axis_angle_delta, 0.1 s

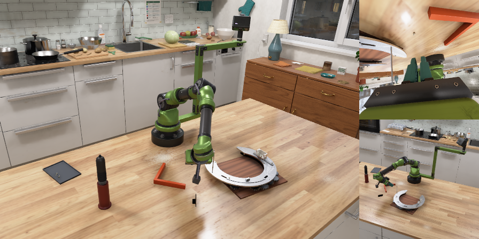R 359 -123 103, -63 40 -67, -55 -84 0, 12. Camera 1101 -796 747, -71 56 -42, 61 79 3

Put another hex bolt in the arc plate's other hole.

position: -0.1 -0.1 -2.9; rotation: 0.19 0.20 -0.96 10.9
